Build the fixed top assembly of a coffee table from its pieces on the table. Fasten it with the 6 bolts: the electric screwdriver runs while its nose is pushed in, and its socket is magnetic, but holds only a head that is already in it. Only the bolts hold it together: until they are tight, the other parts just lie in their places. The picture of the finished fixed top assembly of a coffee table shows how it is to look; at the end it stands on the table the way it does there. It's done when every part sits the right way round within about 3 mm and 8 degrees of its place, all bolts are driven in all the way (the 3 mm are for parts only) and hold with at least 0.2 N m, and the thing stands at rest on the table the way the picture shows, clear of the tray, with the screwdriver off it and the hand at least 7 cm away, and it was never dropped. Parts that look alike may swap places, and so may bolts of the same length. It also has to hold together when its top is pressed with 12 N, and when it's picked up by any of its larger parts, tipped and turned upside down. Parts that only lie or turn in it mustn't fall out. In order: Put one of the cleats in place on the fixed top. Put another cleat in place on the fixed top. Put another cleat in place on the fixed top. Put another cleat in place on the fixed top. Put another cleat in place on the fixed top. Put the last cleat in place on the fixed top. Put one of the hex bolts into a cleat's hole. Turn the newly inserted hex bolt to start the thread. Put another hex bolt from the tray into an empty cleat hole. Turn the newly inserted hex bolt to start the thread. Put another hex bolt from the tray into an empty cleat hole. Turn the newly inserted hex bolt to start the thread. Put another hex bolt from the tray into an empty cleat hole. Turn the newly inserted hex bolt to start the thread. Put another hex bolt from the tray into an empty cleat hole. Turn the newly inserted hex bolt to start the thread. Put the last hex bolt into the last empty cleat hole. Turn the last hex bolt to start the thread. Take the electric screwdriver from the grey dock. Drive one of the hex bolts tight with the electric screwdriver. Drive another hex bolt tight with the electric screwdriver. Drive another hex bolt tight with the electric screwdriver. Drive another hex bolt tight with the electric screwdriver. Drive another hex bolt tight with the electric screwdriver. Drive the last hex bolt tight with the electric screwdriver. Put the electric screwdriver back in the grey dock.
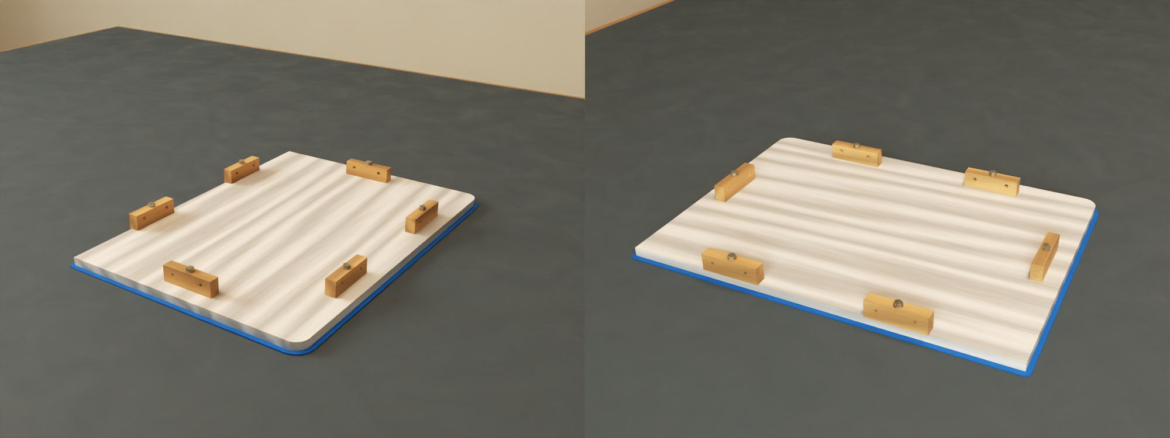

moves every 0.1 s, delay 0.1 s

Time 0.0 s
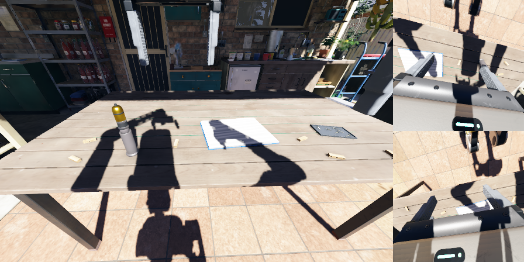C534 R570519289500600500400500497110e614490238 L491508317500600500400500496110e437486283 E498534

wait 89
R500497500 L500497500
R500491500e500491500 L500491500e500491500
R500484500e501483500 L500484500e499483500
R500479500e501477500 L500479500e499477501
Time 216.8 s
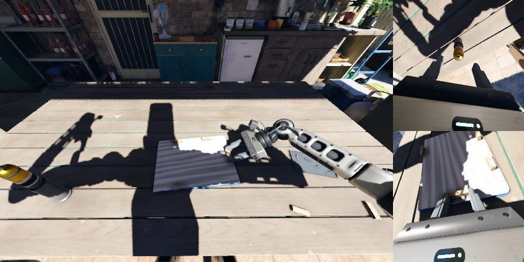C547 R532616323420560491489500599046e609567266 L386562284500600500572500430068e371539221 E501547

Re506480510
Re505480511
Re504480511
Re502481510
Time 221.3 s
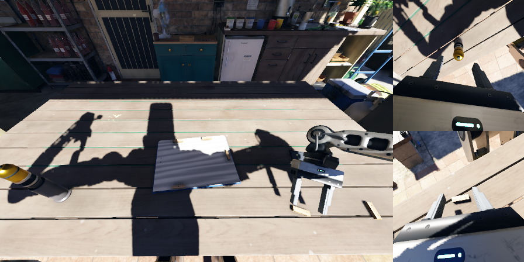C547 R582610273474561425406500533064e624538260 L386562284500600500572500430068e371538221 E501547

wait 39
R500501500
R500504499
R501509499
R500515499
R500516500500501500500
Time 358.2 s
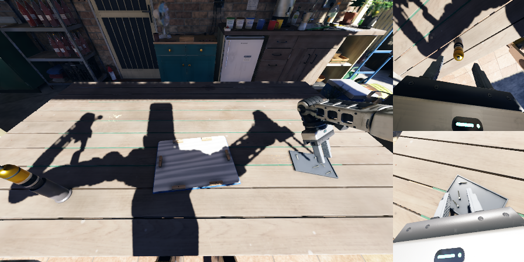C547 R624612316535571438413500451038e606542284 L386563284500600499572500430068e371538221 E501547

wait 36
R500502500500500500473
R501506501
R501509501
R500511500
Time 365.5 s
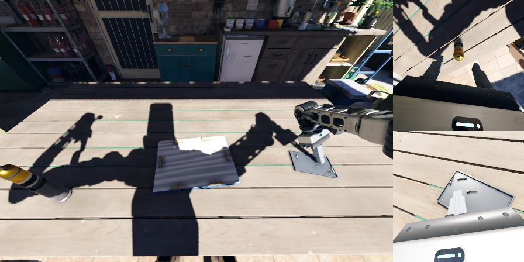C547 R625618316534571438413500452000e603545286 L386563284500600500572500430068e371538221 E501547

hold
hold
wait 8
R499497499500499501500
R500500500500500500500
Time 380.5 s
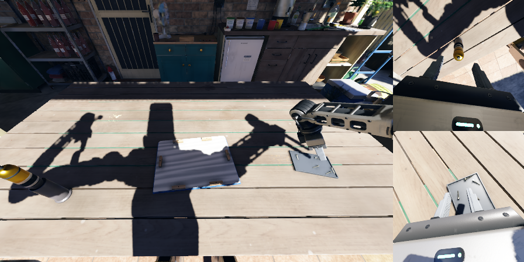C547 R625612321556576466465485407038e613536278 L386563284500600500572500430068e371538221 E501547

R498500498487479520500
R498500497488478520500
R498500497488477520500
R498500498489476521500
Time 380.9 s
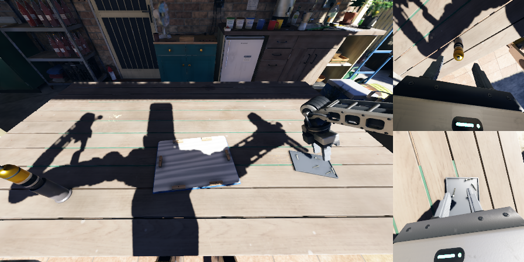C547 R624612320543584468505462408038e616535274 L386563284500600500572500430068e371538221 E501547

R498500498491475521500
R498500498492475520500
R499500498493475519500
R499500498493474519500
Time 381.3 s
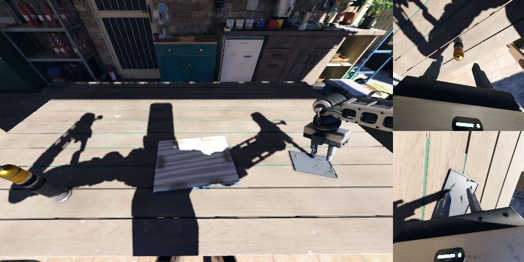C547 R623612319526592470555460427038e619534270 L386563284500600499572500430068e371538221 E501547

R499500498495473520500
R498500498496473520500e505497492
R499500497497473519500
R498500498498473519500
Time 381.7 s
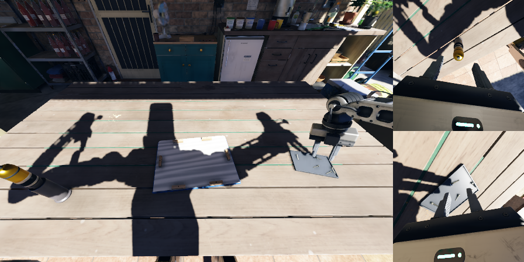C547 R622611318512595472586475454038e621532266 L386562284500600499572500430068e371538221 E501547

R498500497499473519500
R498501497501473518500
R499500497502473518500
R499500497503472518500
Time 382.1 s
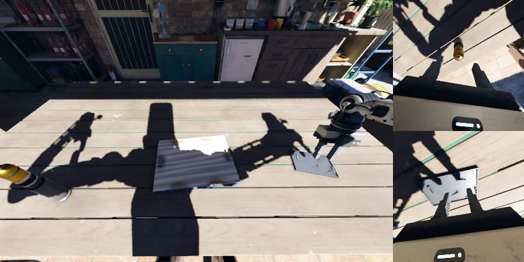C547 R622611317496596474600502493038e623533263 L386562284500600500572500430068e371538221 E501547

R498500498505472518500
R498500497506473518500
R498500497506473518500
R498500497507473518500
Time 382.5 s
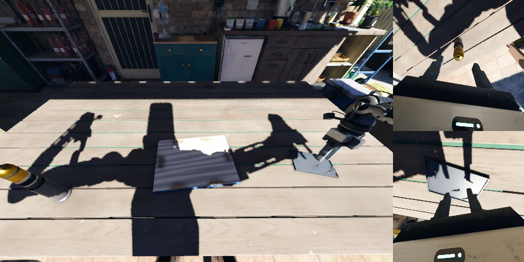C547 R621611315478595477587530540038e624535260 L386562284500600500572500430068e371538221 E501547

R498501497509473517500
R498501497511473517500e501501498
R498500498512473517500
R498500498512474516500
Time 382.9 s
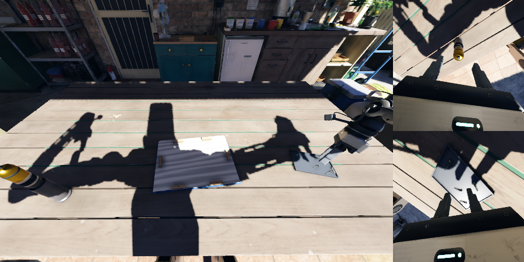C547 R620612314465591480559538571038e624537259 L386563284500600500572500430068e371538221 E501547

R498500497513474516500
R498500497515475516500
R498500498516476516500
R498500498517476516500
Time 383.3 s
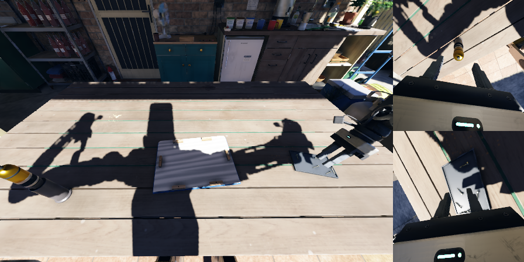C547 R619612313450585483519529594038e624539259 L386563284500600500572500430068e371538221 E501547

R498500498517476515500
R499500498517479513500
R499500498515483512500
R499500499510488508500
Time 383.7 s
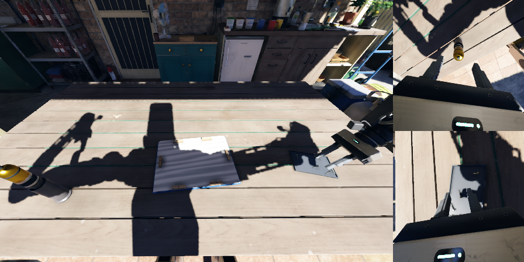C547 R618612312438577486484505599038e623542260 L386563284500600500572500430068e371538221 E501547

R499500500505494504500
R499500500502498501500
hold
R500500500500500500500
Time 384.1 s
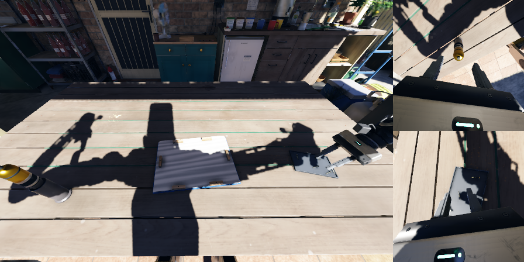C547 R618612312436576486478500598038e623543260 L386563284500600500572500430068e371538221 E501547

hold
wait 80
R500502499500499500475
R500506499
R500510499500498500500
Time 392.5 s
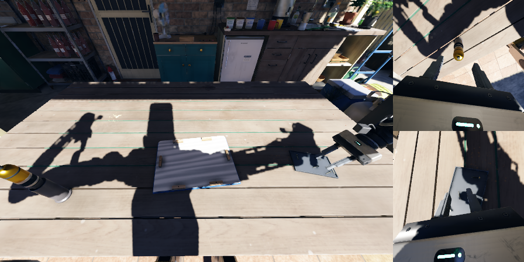C547 R618612312436576485478500597013e622544261 L386563284500600500572500430068e371538221 E501547

R500512500500497500500
R500510500
R500506500
R501503500
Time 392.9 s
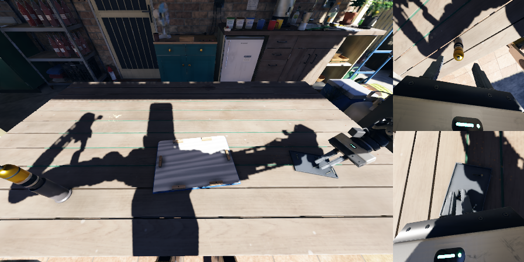C547 R618617312437575484475500597013e620546263 L386563284500600499572500430068e371538221 E501547

R500503501
hold
R500501500
R500501500500500500487
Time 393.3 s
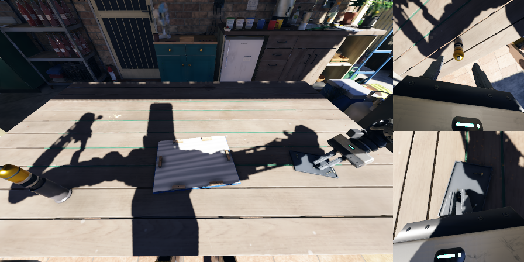C547 R618618312437576484475500597013e620547264 L386563284500600500572500430068e371538221 E501547

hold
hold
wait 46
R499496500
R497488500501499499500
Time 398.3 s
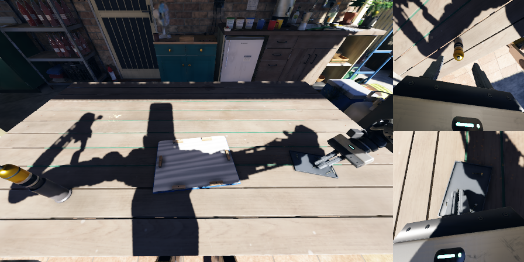C547 R618617312436575484475500597006e620546264 L386563284500600500572500430068e371538221 E501547

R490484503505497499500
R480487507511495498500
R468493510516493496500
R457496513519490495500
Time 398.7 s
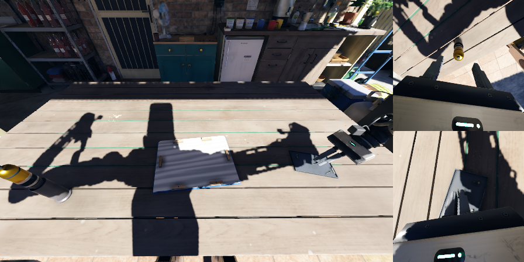C547 R612612314440579489469490595007e625541255 L386563284500600499572500430068e371538221 E501547

R452497514521488494500
R451499513522488493500
R452499513522488492500e503493494
R452498514521488491500
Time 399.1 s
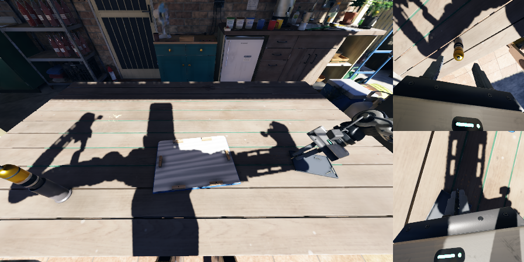C547 R591611320449586505451466580006e627537250 L386563284500600499572500430068e371538221 E501547

R453497515520487490500
R453498515519487489500
R453498515519487489500
R453498514519487488500
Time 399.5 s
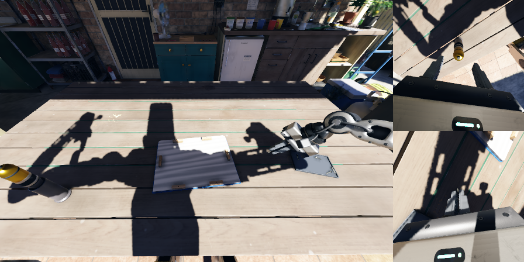C547 R570610326460589523431454557006e625538255 L386562284500600499572500430068e371538221 E501547

R453498514518487487500
R452498515518487486500
R452498515517487486500
R452497515517488485500
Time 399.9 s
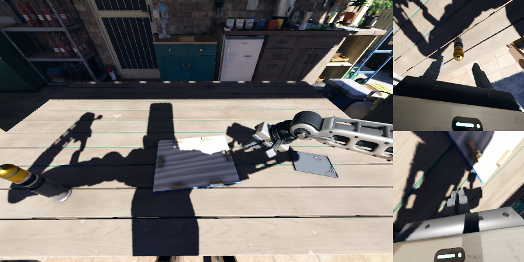C547 R549609332471587540414458528006e618542269 L386562284500600499572500430068e371538221 E501547

R452497515517488484500
R451497515516488483500
R451497515515489483500
R453498515515489483500
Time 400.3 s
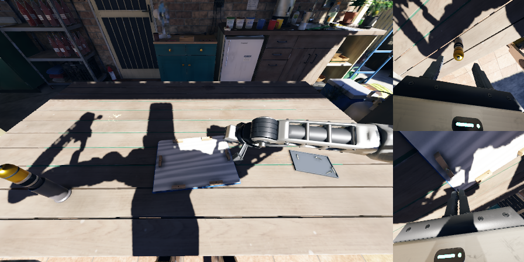C547 R527608339483581556403477503006e601549287 L386562284500600499572500430068e371538221 E501547

R461500512512491485500
R472501509508494489500
R484502505505496493500
R494503502
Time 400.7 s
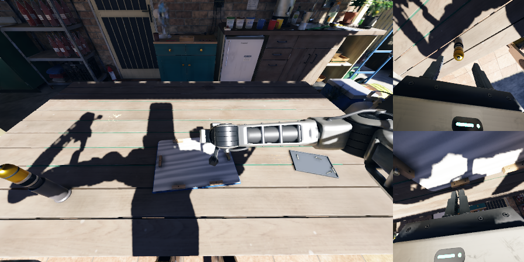C547 R512608343491573567401497490006e586551295 L386562284500600499572500430068e371538221 E501547

R499503500
hold
R500501499
hold
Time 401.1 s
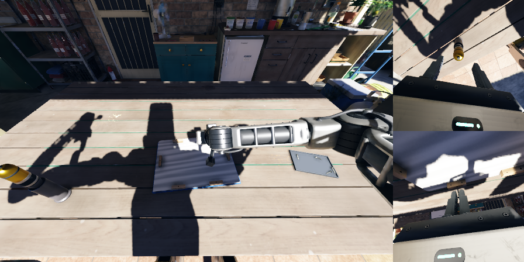C547 R511609343491573568401499489006e585551295 L386562284500600499572500430068e371538221 E501547

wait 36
R501501501
R501502502
R501503502
hold
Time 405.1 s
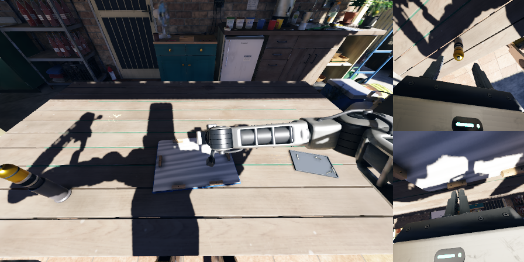C547 R512610344491573568401498489006e585552295 L386562284500600499572500430068e371538221 E501547

R500502500
R500502499
hold
hold
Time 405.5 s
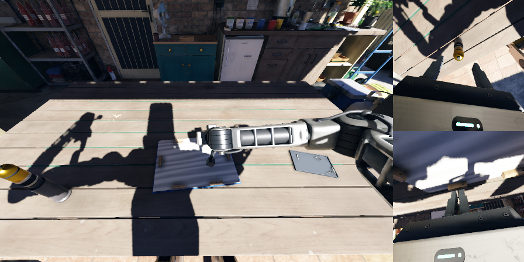C547 R511610344491573568401499489006e585552295 L386562284500600499572500430068e371538221 E501547

R500501500
R500502500
R500503500
R500504500
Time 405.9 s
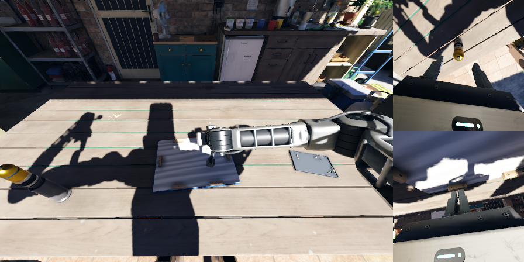C547 R511611344491573568401499489006e585552295 L386562284500600499572500430068e371538221 E501547

R501504500
R500504500
R500503500
hold
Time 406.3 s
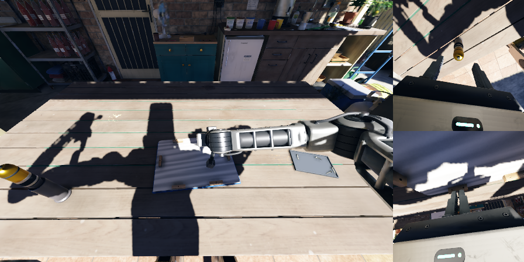C547 R512613344491573568401499489006e585553295 L386562284500600499572500430068e371538221 E501547

hold
hold
R500501500
hold
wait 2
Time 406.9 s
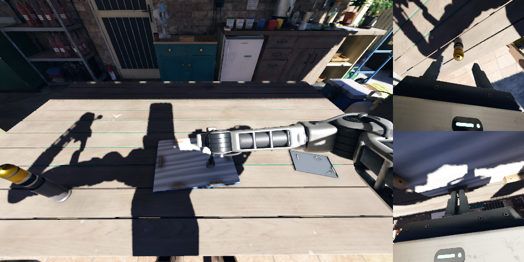C547 R512613344491573568401499489006e585553295 L386562284500600499572500430068e371538221 E501547

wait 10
R500501500
hold
hold
R500500499500500500515
R500500499500500500506
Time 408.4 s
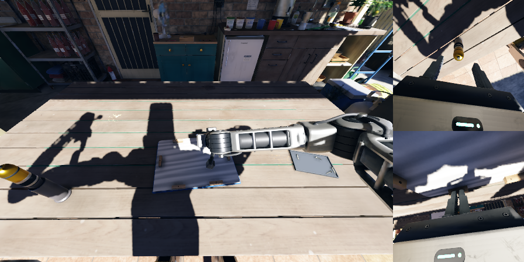C547 R512613344491573568401499489018e585554295 L386562284500600499572500430068e371538221 E501547

hold
hold
hold
hold
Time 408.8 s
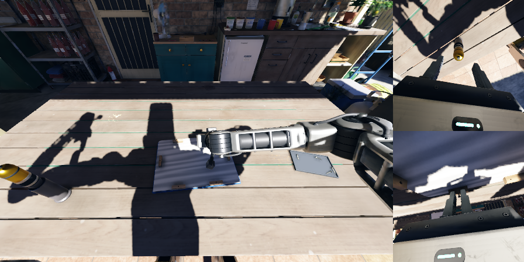C547 R512613343491573568401499489012e585554295 L386562284500600499572500430068e371538221 E501547

R500500501500500500509
hold
R500500501496500499500
R500500500489500499500
